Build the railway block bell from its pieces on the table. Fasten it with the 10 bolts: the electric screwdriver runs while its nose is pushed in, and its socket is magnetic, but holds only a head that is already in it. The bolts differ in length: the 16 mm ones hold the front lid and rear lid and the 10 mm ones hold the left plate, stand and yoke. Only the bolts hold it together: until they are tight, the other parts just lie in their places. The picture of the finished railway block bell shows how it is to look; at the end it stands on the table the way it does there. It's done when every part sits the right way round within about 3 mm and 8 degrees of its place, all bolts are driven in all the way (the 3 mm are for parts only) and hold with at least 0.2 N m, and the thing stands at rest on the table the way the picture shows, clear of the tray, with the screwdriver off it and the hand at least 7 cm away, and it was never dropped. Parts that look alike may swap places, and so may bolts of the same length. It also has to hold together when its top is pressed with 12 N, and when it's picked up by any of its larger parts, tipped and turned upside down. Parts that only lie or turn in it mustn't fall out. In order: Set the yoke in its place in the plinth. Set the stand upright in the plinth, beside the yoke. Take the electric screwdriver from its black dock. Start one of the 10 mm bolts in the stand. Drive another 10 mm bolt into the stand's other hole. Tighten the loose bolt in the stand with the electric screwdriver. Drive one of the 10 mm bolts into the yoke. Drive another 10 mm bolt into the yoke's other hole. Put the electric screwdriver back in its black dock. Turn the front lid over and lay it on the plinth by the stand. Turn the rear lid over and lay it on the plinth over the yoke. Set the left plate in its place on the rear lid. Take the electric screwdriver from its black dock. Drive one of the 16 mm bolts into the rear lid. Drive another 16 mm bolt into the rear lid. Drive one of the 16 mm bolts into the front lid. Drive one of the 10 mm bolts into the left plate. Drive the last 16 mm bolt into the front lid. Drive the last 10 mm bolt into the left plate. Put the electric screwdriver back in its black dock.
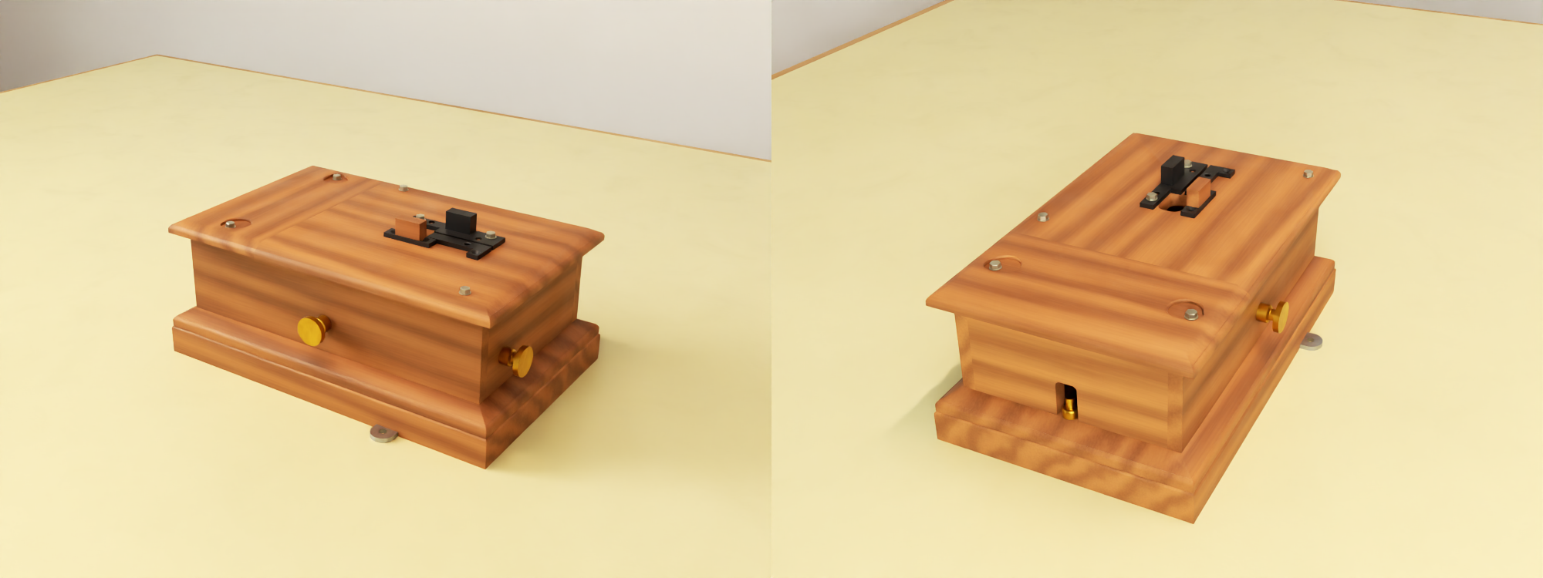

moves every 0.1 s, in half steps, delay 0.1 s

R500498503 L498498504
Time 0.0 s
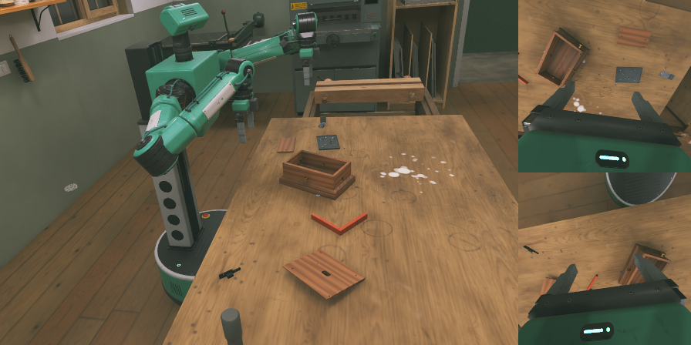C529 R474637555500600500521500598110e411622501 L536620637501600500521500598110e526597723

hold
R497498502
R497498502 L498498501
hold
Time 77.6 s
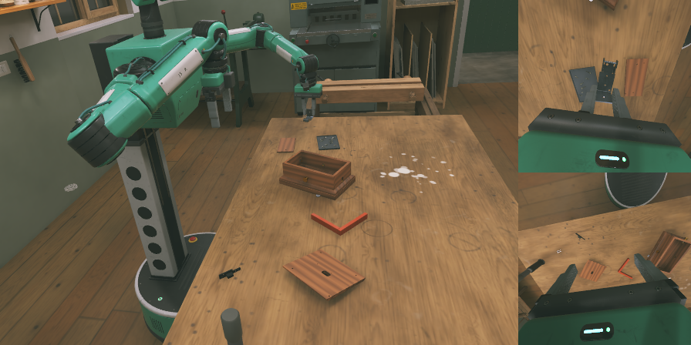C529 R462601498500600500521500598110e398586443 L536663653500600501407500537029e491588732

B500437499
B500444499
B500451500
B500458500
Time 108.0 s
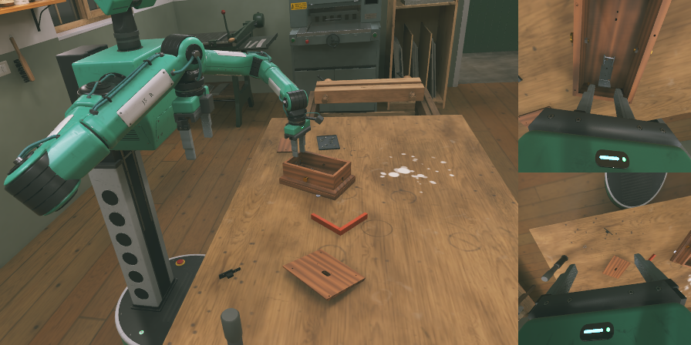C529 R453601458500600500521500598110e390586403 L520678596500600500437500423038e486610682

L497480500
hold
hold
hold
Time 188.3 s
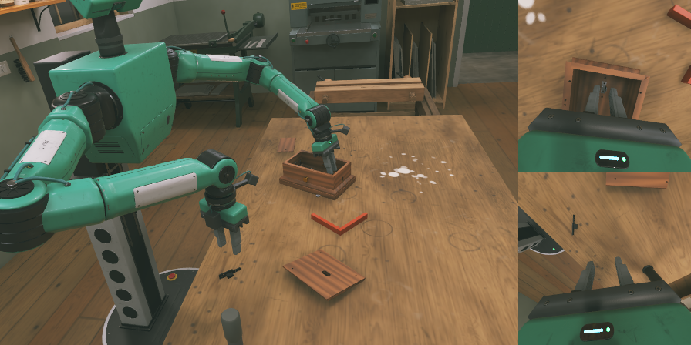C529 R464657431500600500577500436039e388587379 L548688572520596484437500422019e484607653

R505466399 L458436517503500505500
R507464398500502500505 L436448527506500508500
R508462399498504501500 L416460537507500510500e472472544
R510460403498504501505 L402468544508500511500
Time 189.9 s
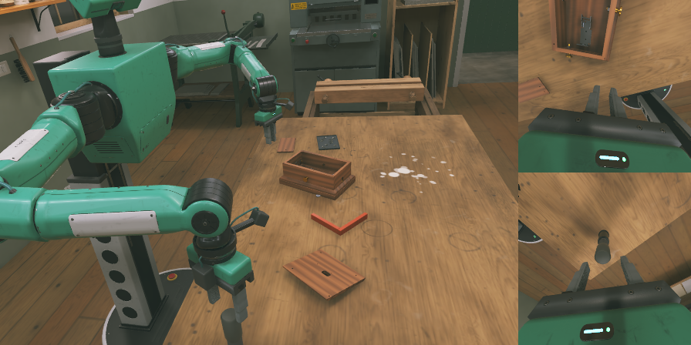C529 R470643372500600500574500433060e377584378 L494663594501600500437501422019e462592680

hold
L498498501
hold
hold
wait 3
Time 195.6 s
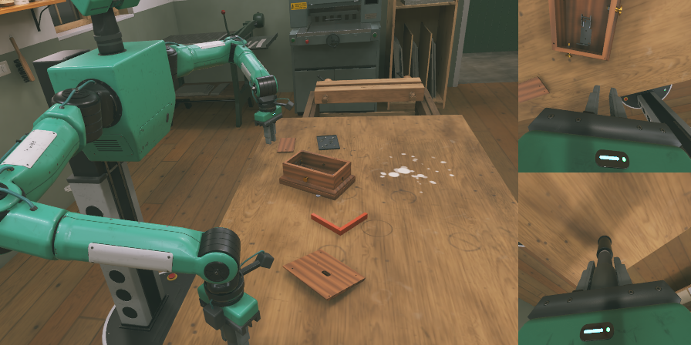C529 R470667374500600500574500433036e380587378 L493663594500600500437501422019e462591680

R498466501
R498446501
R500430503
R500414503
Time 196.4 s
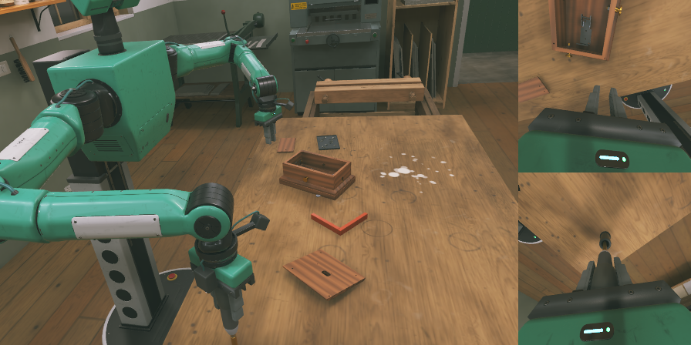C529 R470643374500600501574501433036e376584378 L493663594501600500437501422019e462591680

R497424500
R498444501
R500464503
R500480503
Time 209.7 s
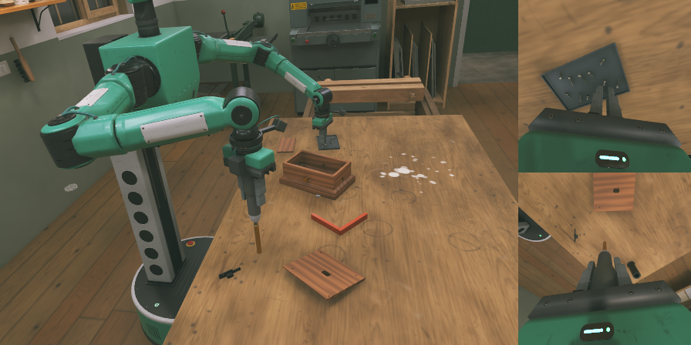C529 R482626434500600501574501433036e390581438 L553702665501600501442501419008e490607722

L504508502
L501510502
L500510500
L501508502
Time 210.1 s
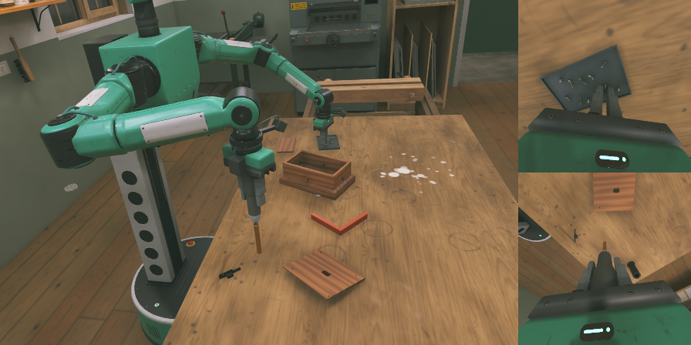C529 R482626434500600501574501433036e390581438 L554704665500600501442501419008e491608721

L500506503
L498504501
hold
hold
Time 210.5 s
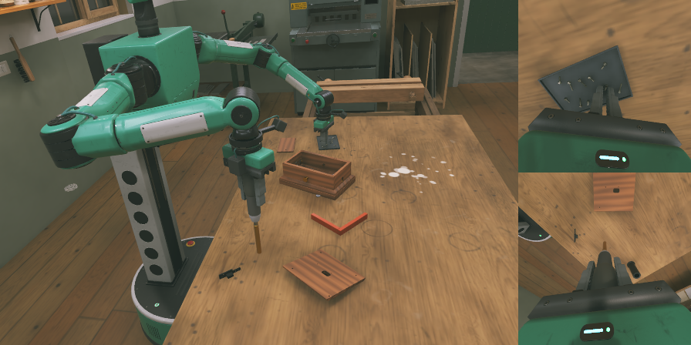C529 R482626434500600501574501433036e390581438 L554705665501600501442501419008e491608720

L498502501498500501500
hold
hold
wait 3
L498502501500500500492
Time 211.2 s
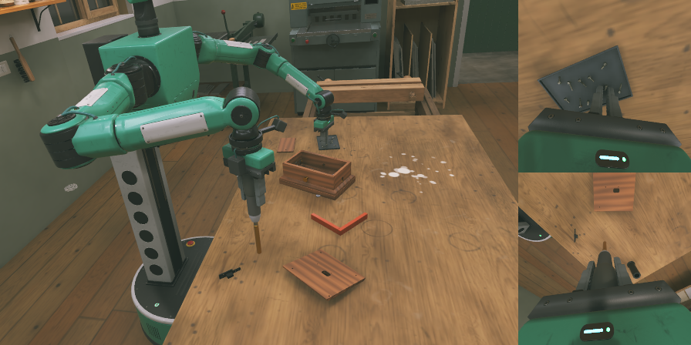C529 R482626433500600501574501433036e390581438 L554705665500600500442500419008e491609720

hold
hold
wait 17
R499494506
R506494515 L497498502
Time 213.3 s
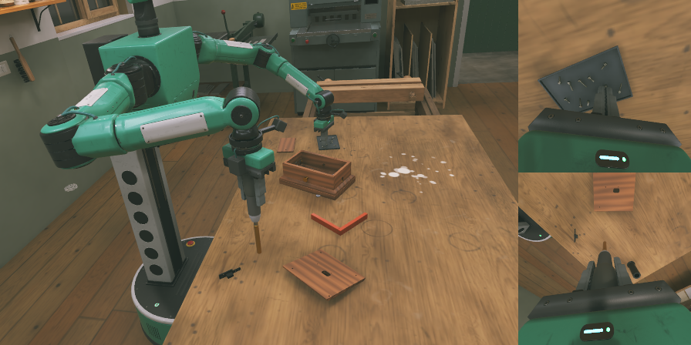C529 R482626433500600501574501433036e390581438 L554705665500600500442500419002e491609720

R513492530503502500500 L497490500499502498500
R523490550505504504500 L497474495496502498500
R531488569508504504500 L495460486493504497500
R539488590508504504500 L492448474488508494500
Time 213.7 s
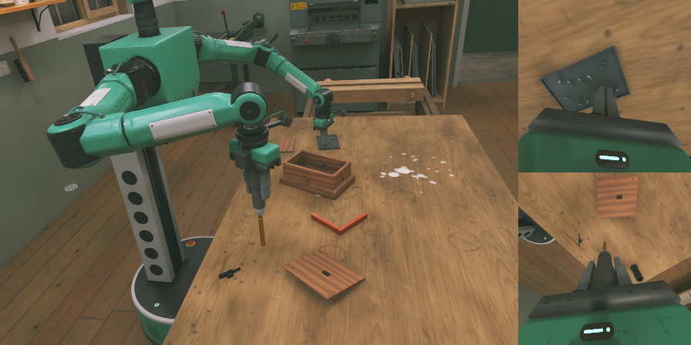C529 R486625441498600503573504432036e393581438 L554702664501600499441500419002e491608721

R542486602509506506500 L487440460482514488500
R546486604510506508500 L485430447477518484500e483476529
R546486604512506506500e578500514 L484424438473520482500
R544486606512506506500 L484422431471522479500
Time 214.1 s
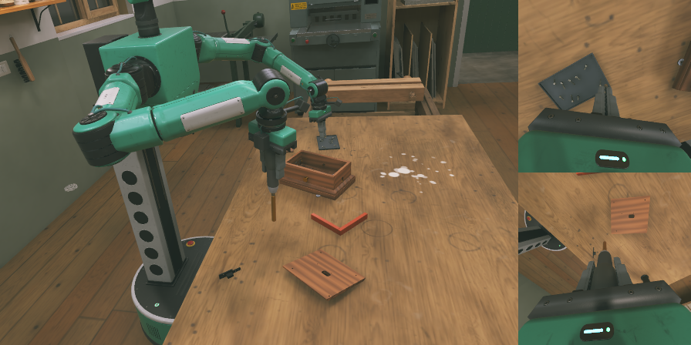C529 R495623461494599510570512429036e406582440 L551689655509598485433495426002e487603727

R543486607511506505500 L481420428470522477500
R543488607511506505500 L479424424471522476500
R546486607512506506500 L478422423470520475500
R546486607510506508500e584498534 L477422426473520475500
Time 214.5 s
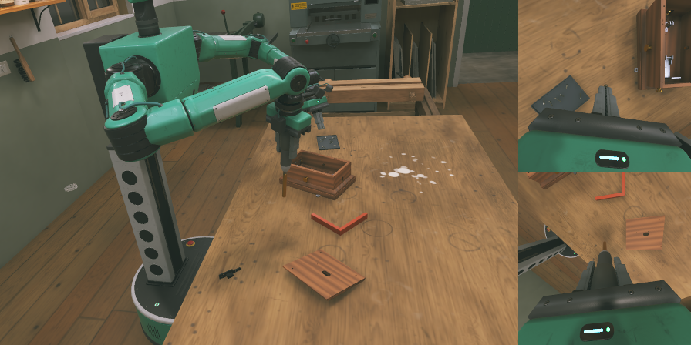C529 R505621483490598519566520428036e421583444 L547673639521591463421493439002e483600732

R546488607510506508500 L479424434476518476500
R547490609509508506500 L482432442477516477500
R547492606510508508500 L482446454482512481500
R546492604510506508500 L487462468488508486500
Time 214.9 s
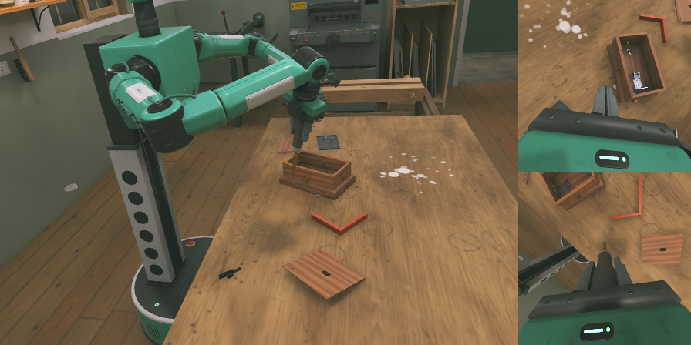C529 R515619505486596526561529426036e438583451 L544658626529579445413498450002e481599735

R543492604512506506500e575500552 L491476480491506491500
R544490601511506505500 L494488492e503498498
R544488598509506506500
R544484598510506508500
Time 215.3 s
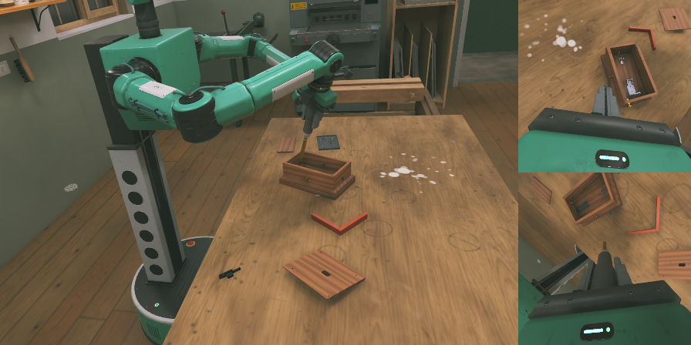C529 R526618526482592534556538426036e453583461 L542654622531574440412500453002e480599735

R544490598510506508500
R548486601510506508500
R548486603510506508500
R548484603510506508500 L497498500
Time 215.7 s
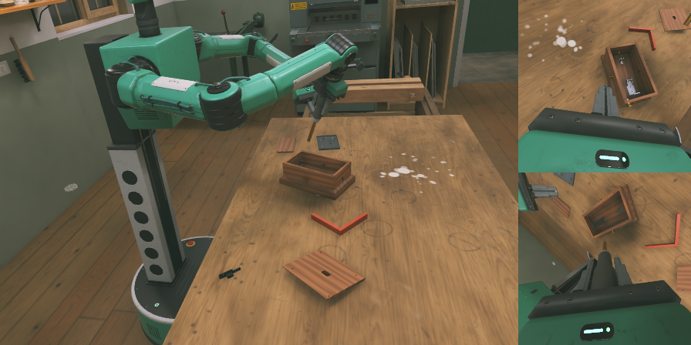C529 R536616547477588541550547427036e467583476 L542654622531574441412500453002e480598735

R547484599510506508500
R547486602510506508500
R547488602510506508500
R545488600509506506500
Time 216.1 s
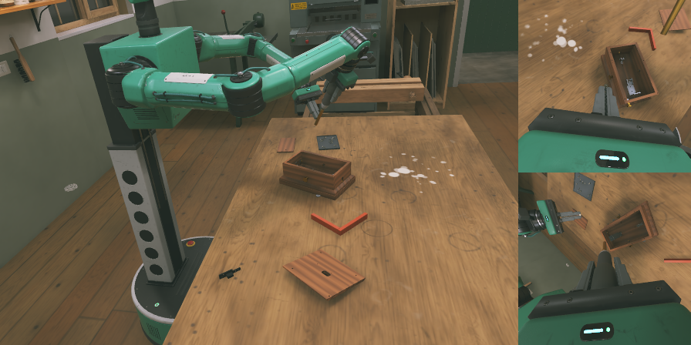C529 R546614569473584548544555429036e479582495 L542654622531574441412500453002e480598735

R542490595507506507500
R533496586507504507500
R523504572506504505500
R512512552504504502500
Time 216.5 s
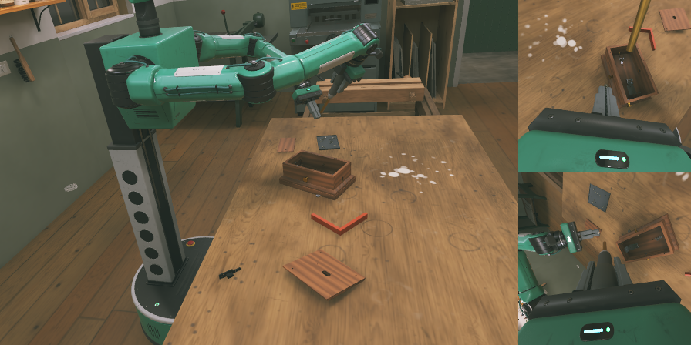C529 R555613589470579553538561431036e487581517 L542654622531574441412500453002e480598735

R501514536503502500500
R495512521
R491508509
hold
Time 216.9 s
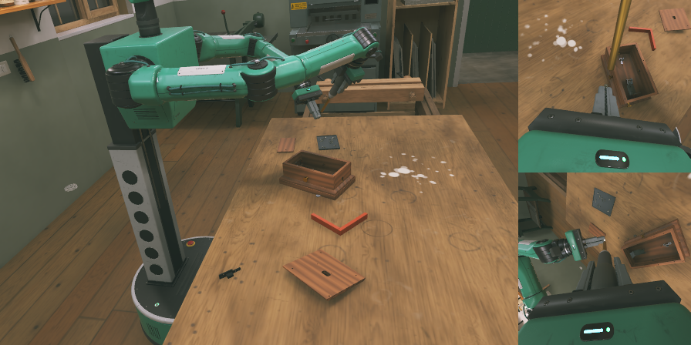C529 R556616596470578555537562431036e488583525 L542654622531574441412500453002e480598735

hold
R496496498503500500500
hold
R496496498
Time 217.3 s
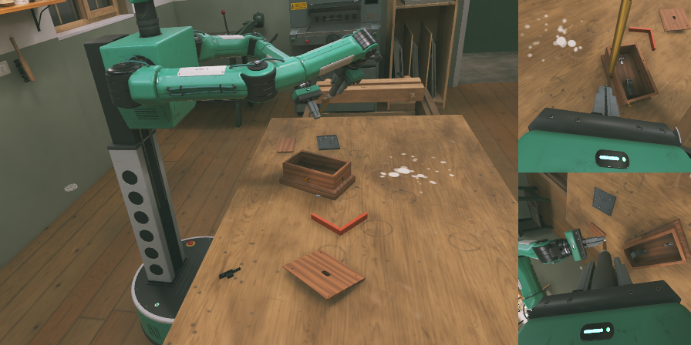C529 R556617596470578555536563431036e488584525 L542654622531574441412500453002e480598735

hold
hold
hold
hold
hold
hold
hold
R496496498
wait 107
R494498499
R494502502
R493508505
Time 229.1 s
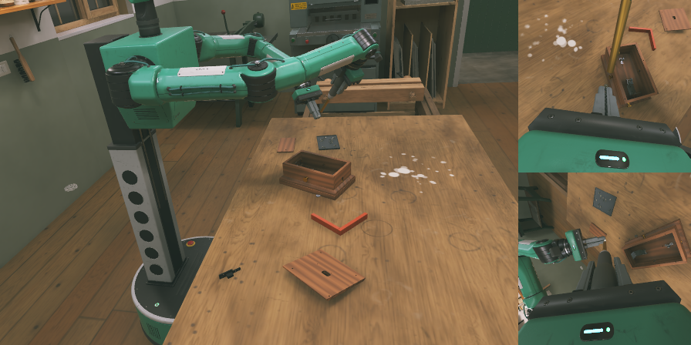C529 R556617597470578556536563431036e488584525 L542654622531574441412500453002e480598735

R492514510
R492516513
R492512510
R493508505
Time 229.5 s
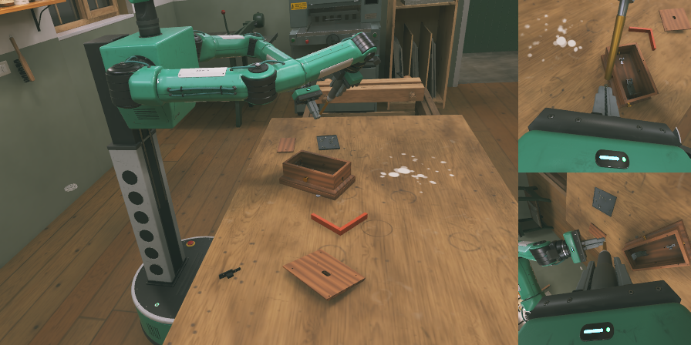C529 R556620599470578556536563431036e488586526 L542654622531574441412500453002e480598735

R492504503 L496496498
R492502503
hold
R496498501
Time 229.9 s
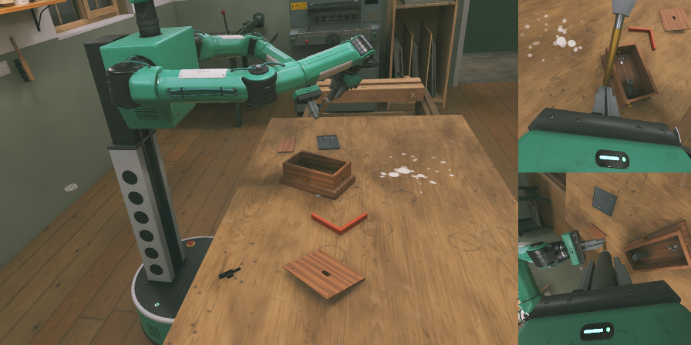C529 R555622600470578556536563431036e488587526 L542654622531574441412500453002e480598735

hold
R496496501
R493496500
hold
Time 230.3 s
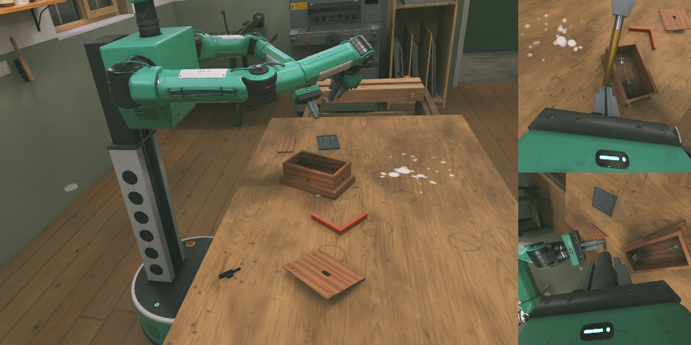C529 R555622600470578555536563431036e488587526 L542654622531574441412500453002e480598735

R493500497500500500500
R496502498
R497502500
R497500502
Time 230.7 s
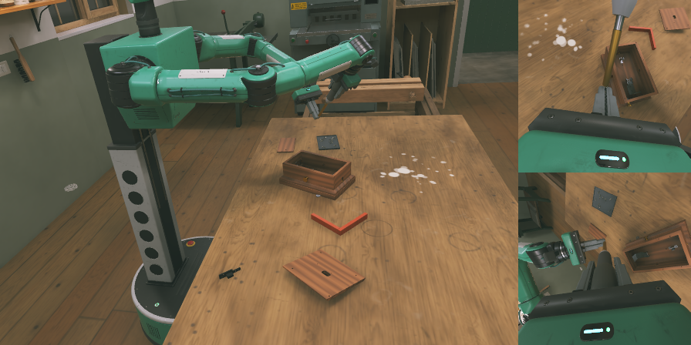C529 R555622600470578555536563431036e488587526 L542654622531574441412500453002e480598735

R497498502
R495498503
R493502505
R491506504
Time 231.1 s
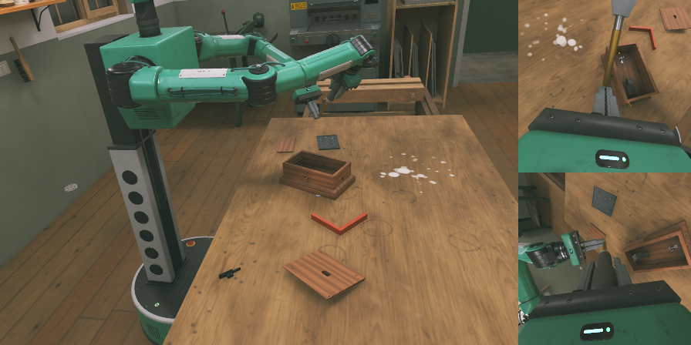C529 R555622601470578555536563431036e488587527 L542655622531575441412500453002e480598735

R489508505
R491506504
R489504505
R491500504
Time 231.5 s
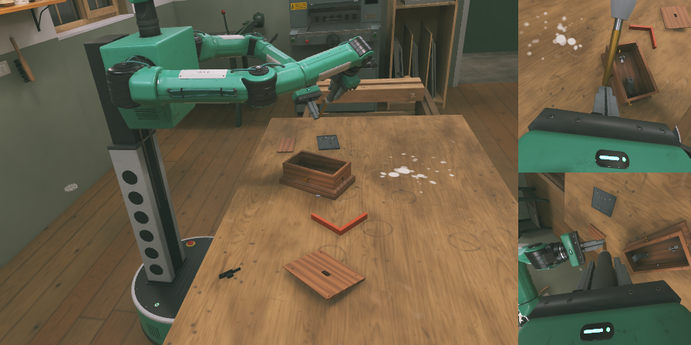C529 R554624601471578555537562431036e488587526 L542655623531575441412500453002e480598735

R496496498
R498494494
R497494495
hold
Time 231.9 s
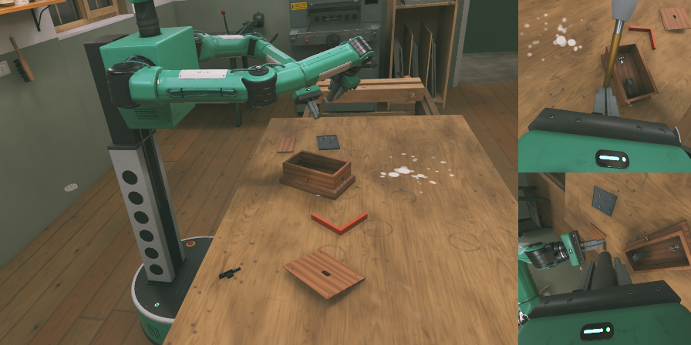C529 R554623601470578555536563431036e488587526 L542654622531574441412500453001e480598735

hold
hold
hold
hold
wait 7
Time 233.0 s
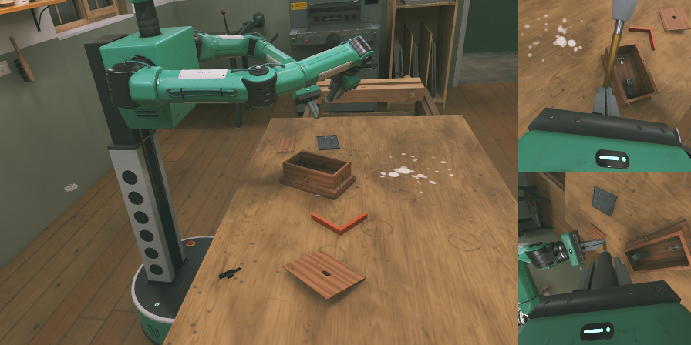C529 R554623601470578555536563431036e488587525 L542654622531574441412500453001e480598735

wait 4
L499498498500500500515
L499498498500500500511
hold
L496498498
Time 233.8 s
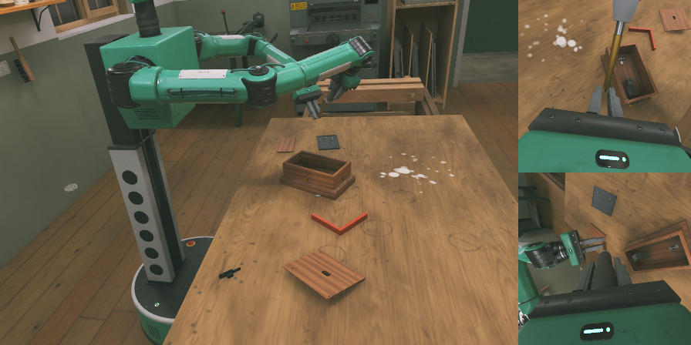C529 R554623601470578555536563431036e488587525 L542654622531574441412500453012e480598735

hold
hold
hold
hold
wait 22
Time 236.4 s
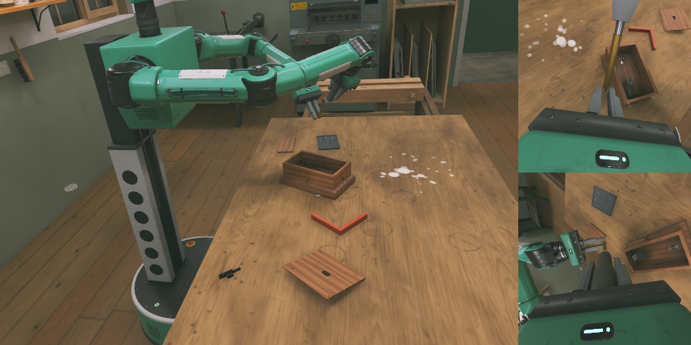C529 R554623601470578555536563431036e488587525 L542654622531574441412500453012e480598735

hold
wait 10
R498494497
R499492496
R499488491499500498500
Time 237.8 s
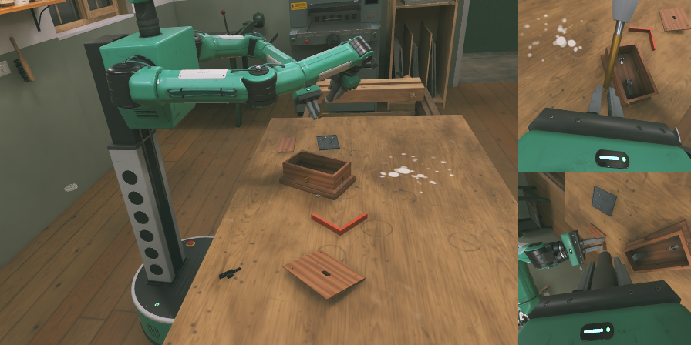C529 R554623601470578555536563431036e488587526 L542654622531574441412500453012e480598735

R497488485496500498500 L497496500
R494496470488500494500 L494494502
R486510456479500488500 L492490506
R479526439467500481500 L492488510501496502500
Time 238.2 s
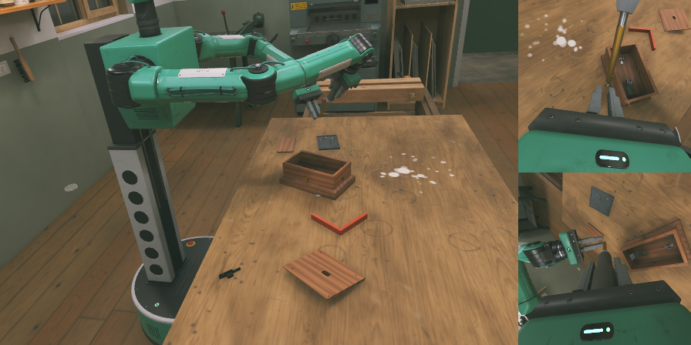C529 R554622598472581552538559429036e488585524 L542654622531574441412500453012e480598735

R472540429457500477500 L494488516502494506500
R471552427453500474500 L499498523502486513500
R471558427452500473500 L507512531503476522503
R476558438458500478500 L514530537505466531500
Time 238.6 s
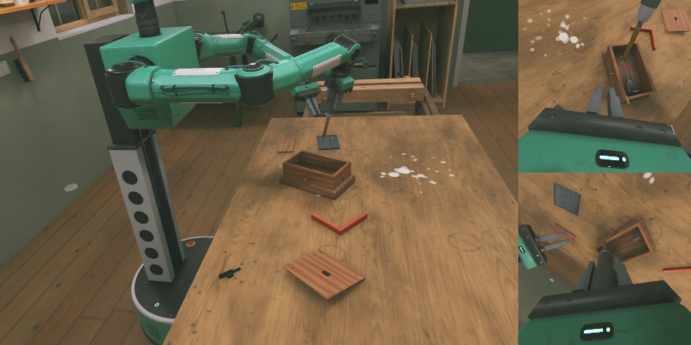C529 R550631585486596526545530416036e485582510 L542653626531576443414496449012e478597737

R484556453469500483500 L521544541506458537495
R489554471480500489500 L524554542509450540500
R493550483488500494500 L525556539510446539500
R494542492 L523554540512446538500e528508473
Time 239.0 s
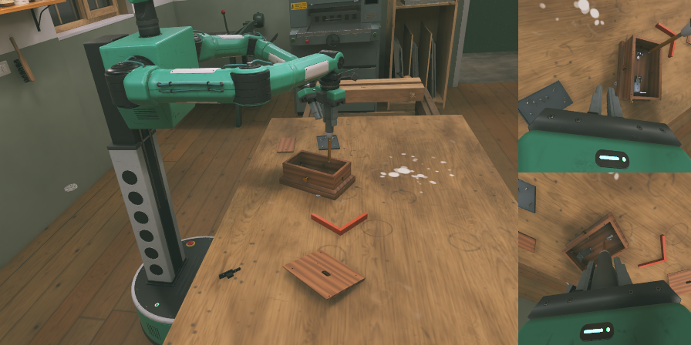C529 R547643575500600502547502412036e483581505 L546661634525585454436479426010e480598735

R495538496 L525552546512444535500
R497526500 L526552548513442532500
R497516500 L525556546516442530500
R497506500 L524554542517442527500
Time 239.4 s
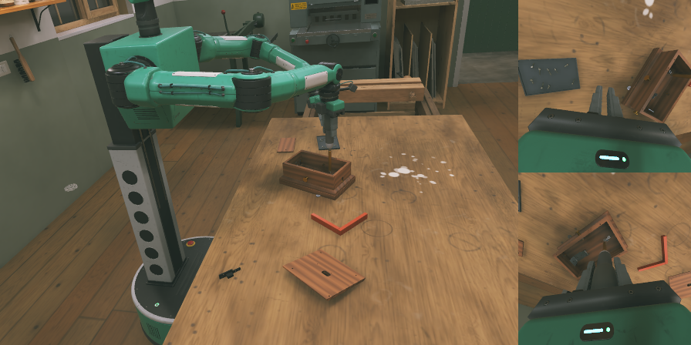C529 R546652574500600500547500412036e483585505 L552673644517594470477474406010e485600730

L525552539517442525503
L525552536519442521500e535514456
L524552534520442518496
L522552531518450515500
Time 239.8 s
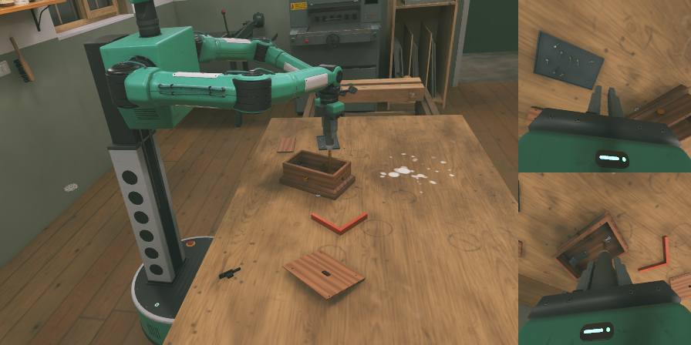C529 R547654574500600500547500412036e484585505 L558685653507599487522486403013e490603723

L514554527515460511500
L508548519512474506500
L502538510507486503500
L498528504503494500500
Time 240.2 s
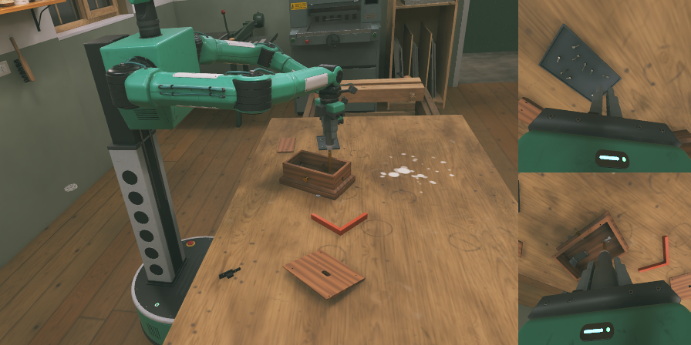C529 R547653574500600500547500412036e484585505 L562697658500600499550499414008e495608716

L497518500
hold
L497500500
L497498500
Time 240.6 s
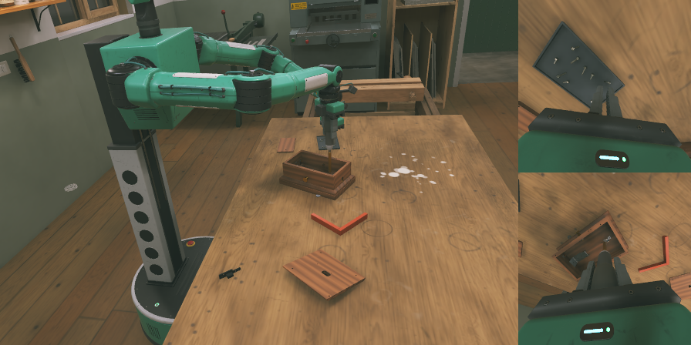C529 R547653574500600500547500412036e484585505 L562701659500600500553500415008e495610714

hold
hold
hold
hold
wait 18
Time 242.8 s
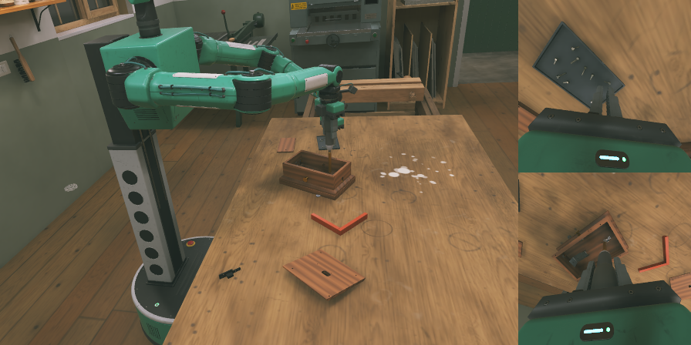C529 R547653574500600500547500412036e484586505 L562701659500600500553500415008e495610714

hold
hold
hold
hold
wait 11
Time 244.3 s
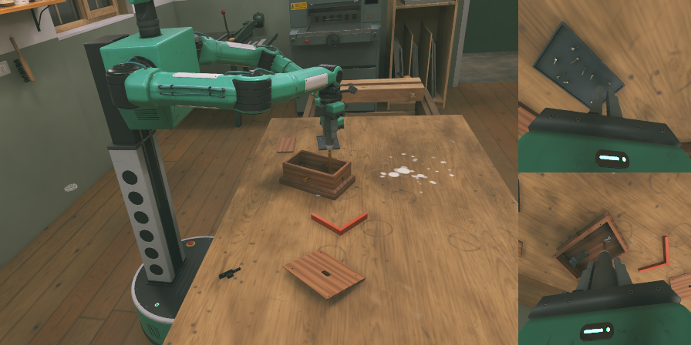C529 R547653574500600500547500412036e484586505 L562701659500600500553500415008e495610714

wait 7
R497498500
R497502500
R497504500
R499506498
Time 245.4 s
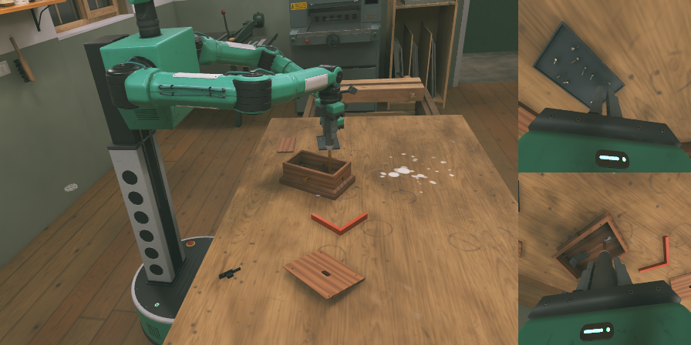C529 R547654574500600500547500412036e484586505 L562701659500600500553500415008e495610714

R499506498
R498506497
R498504497
R498504497
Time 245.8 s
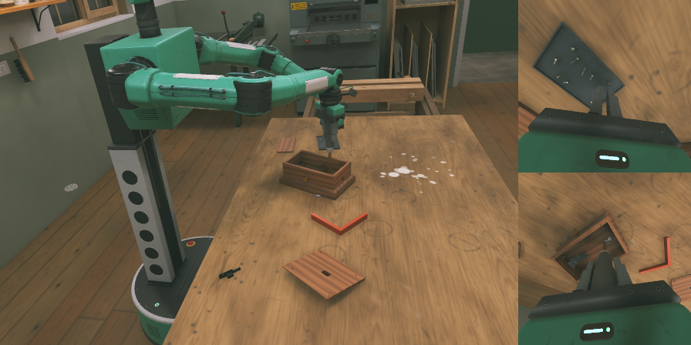C529 R547656574500600500547500412036e484587506 L562702659500600500553500415008e495610714

R498504497
R497502500
R497502500
R496502498
